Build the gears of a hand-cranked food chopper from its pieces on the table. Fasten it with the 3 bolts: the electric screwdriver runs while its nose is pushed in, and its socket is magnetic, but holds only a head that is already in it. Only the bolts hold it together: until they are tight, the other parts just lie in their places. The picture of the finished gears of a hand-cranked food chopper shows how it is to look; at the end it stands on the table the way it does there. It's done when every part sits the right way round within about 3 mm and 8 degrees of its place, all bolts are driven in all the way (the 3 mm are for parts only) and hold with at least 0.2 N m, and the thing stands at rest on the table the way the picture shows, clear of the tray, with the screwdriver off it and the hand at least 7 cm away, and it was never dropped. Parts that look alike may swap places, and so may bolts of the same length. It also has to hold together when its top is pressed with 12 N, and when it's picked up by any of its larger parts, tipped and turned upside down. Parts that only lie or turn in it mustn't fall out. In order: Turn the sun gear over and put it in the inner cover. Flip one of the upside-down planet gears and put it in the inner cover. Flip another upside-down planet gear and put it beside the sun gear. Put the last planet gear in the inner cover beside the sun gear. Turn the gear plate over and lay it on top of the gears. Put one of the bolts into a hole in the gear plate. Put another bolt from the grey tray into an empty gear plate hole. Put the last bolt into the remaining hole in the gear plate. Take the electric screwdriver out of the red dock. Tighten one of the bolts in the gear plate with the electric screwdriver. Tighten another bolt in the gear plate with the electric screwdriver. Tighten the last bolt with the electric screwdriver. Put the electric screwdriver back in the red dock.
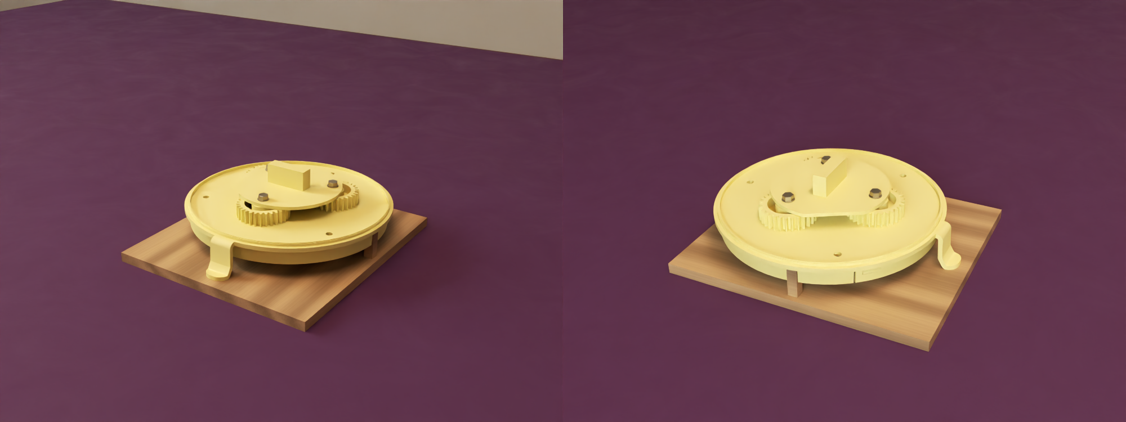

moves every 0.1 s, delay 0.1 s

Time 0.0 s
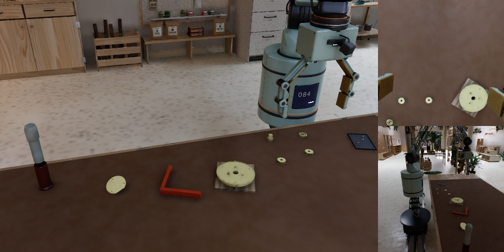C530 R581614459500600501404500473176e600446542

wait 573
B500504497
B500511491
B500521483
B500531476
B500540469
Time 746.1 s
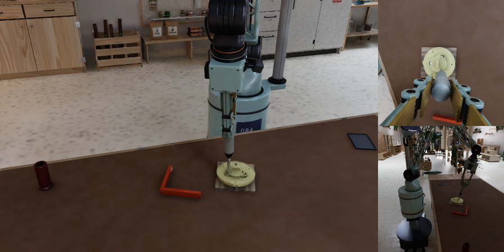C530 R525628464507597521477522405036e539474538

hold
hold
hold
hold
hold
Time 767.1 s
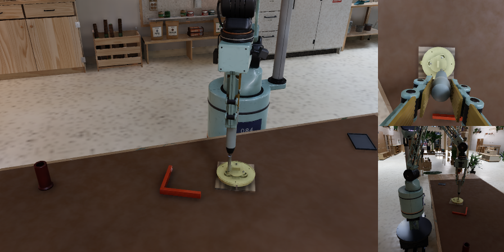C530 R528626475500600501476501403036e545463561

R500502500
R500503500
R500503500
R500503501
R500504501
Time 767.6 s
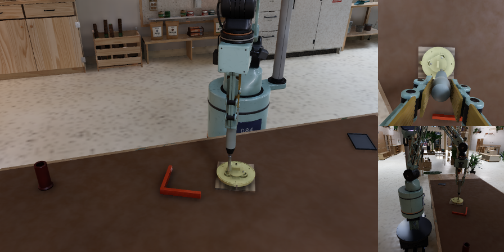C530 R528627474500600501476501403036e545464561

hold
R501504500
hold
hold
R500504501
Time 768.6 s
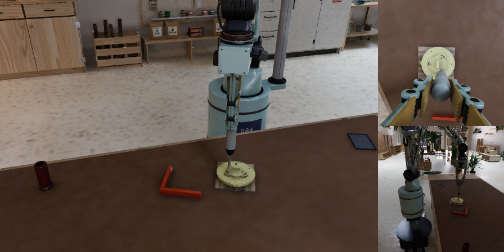C530 R528628474500600501476501403036e545464560

R500505501
hold
hold
hold
R501505501
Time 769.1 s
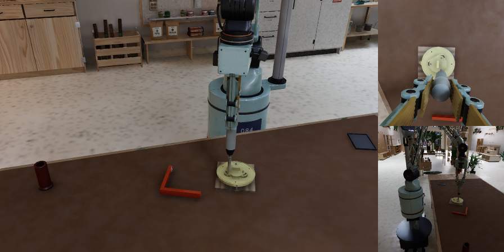C530 R528628474500600501476501403036e545464560

hold
hold
R500505500
hold
hold
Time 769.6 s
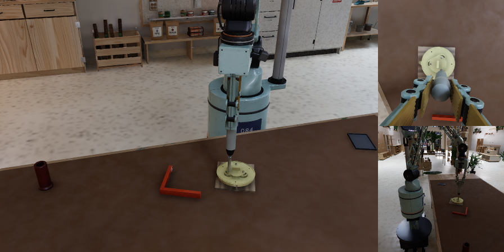C530 R528628474500600501476501403036e545464560

hold
hold
R500504501
hold
hold
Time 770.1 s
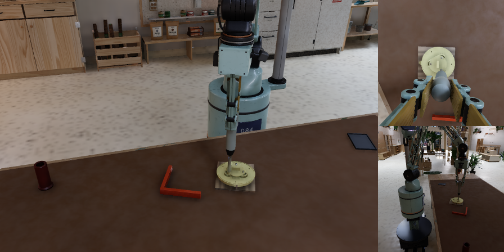C530 R528628474500600501476501403036e545464560

hold
hold
hold
hold
hold
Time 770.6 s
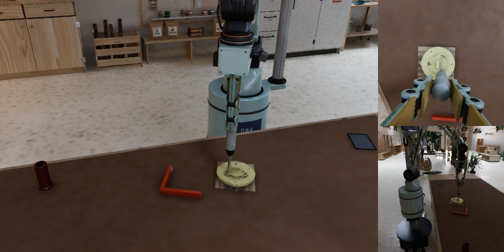C530 R528628474500600501476501403036e545464560

hold
hold
hold
hold
hold
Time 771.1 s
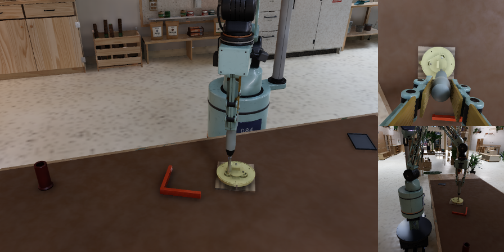C530 R528628474500600501476501403036e545464560

hold
hold
hold
hold
hold
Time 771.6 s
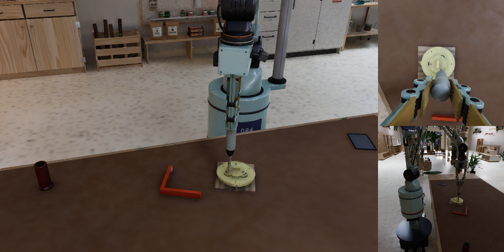C530 R528628474500600501476501403036e545464560

hold
hold
hold
hold
hold
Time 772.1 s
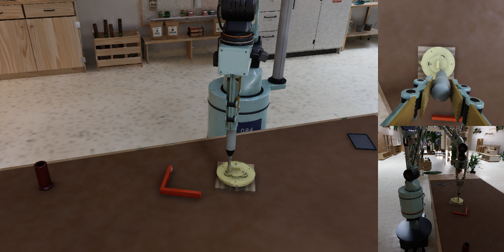C530 R528628474500600501476501403036e545464560

hold
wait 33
R500502501
R500500501
R498498504499500498500
R494499509496500496500
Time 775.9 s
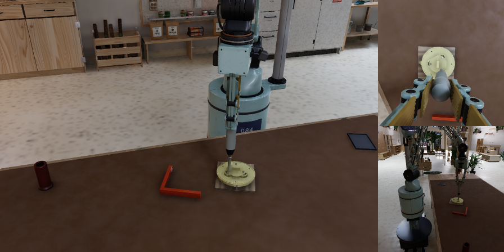C530 R528627475500600500476500403036e545464561

R491500514493500494500
R488501516492500493500
R487502516493501494500
R487503517494501494500
R487504518494500495500
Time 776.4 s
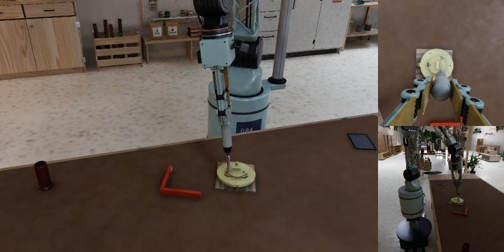C530 R522628483514597482474486404036e540460574

R487505518494499495500
R488505517494499495500
R489506516495499495500
R491504515496500495500
R494501509497500497500
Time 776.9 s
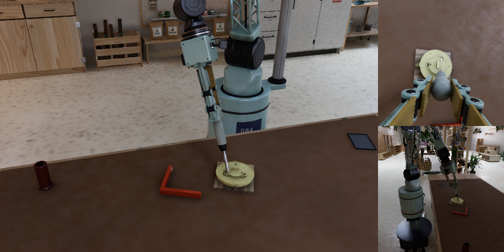C530 R516630491525591467472474408036e533460579

R496498505500500499500
R499496502
R500496500
hold
R500499500499500500500
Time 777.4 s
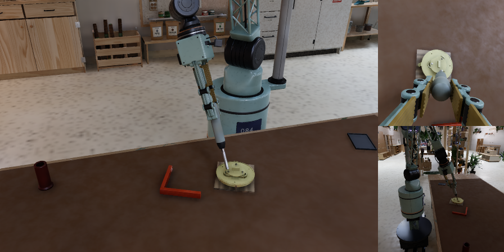C530 R515629492526591467472474407036e533460580

hold
hold
hold
hold
hold
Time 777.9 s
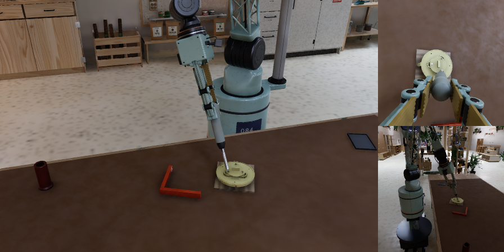C530 R515629492526591467472474408036e533460580

hold
R500499500499500500500
hold
hold
hold
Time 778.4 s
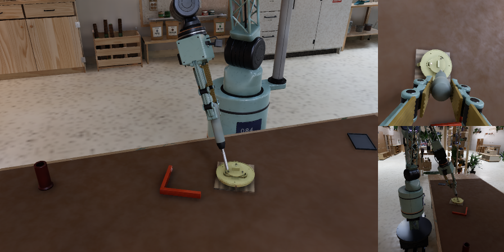C530 R515629492526590466472473408036e533460580

hold
hold
hold
hold
hold
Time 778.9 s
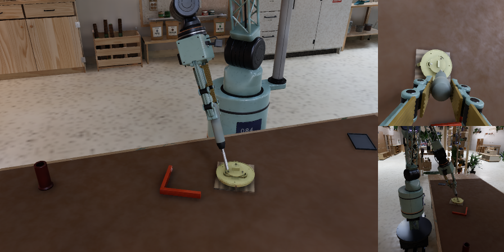C530 R515629492526590466472473408036e533460580

hold
hold
hold
hold
hold
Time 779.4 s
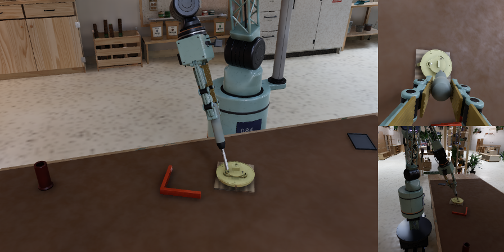C530 R515629492526590466472473408036e533460580

hold
hold
hold
hold
hold
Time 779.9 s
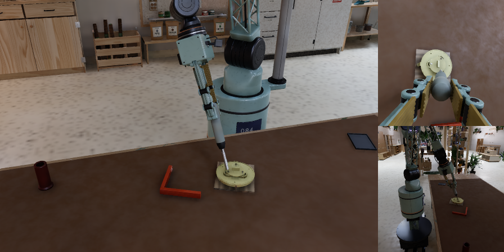C530 R515629492526590466472473408036e533460580

hold
hold
hold
hold
hold
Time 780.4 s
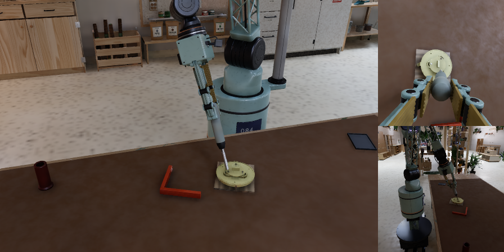C530 R515629492526590466472473408036e533460580

hold
hold
hold
hold
hold
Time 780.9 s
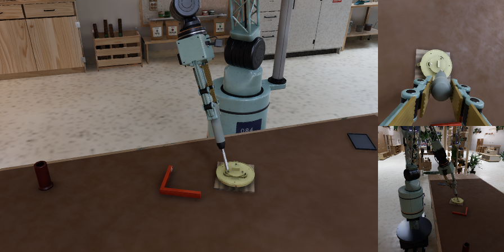C530 R515629492526590466472473408036e533460580

hold
hold
hold
hold
hold
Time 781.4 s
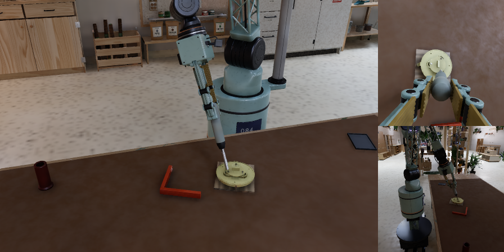C530 R515629492526590466472473408036e533460580

hold
hold
hold
hold
hold
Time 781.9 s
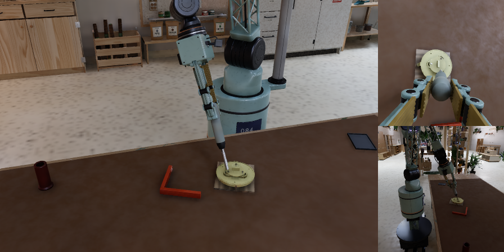C530 R515629492526590466472473408036e533460580

hold
hold
hold
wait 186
R499498500
R500496500
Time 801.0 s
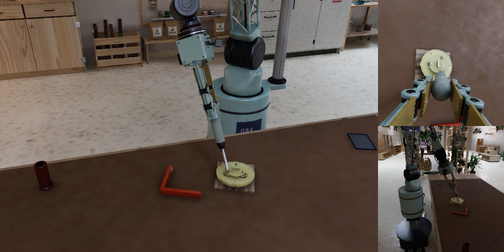C530 R515630492526590466472473408036e533460580

R501492499501500500500
R503488498503500500500
R508485494507500501500
R514485491509500503500
R519488488511500505500
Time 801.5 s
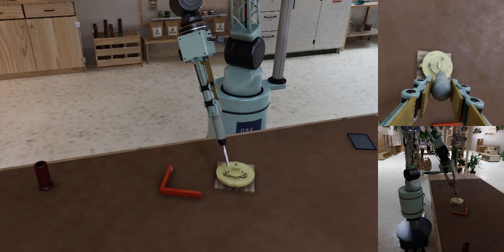C530 R517625491524593473472480406036e538459582

R522490488511500506500
R524494488509499507500
R525496490508499507500
R525499491507499507500
R522502493505499506500
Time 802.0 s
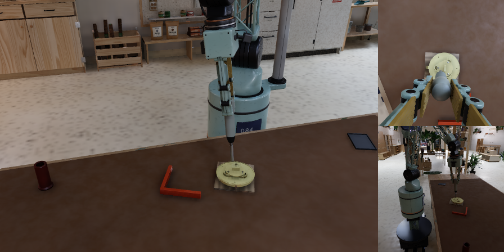C530 R529622485509599494475496403036e546460575

R518505495503499505500
R511506499
R504505500
R500502500500500498500
hold
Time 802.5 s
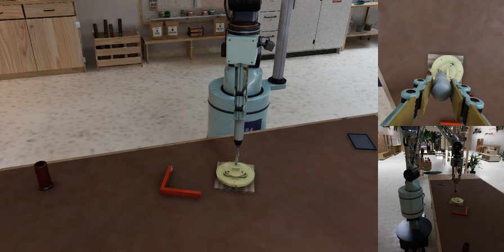C530 R535625483503600498476499403036e548460571

R500499500501500501500
R500498500
hold
hold
hold
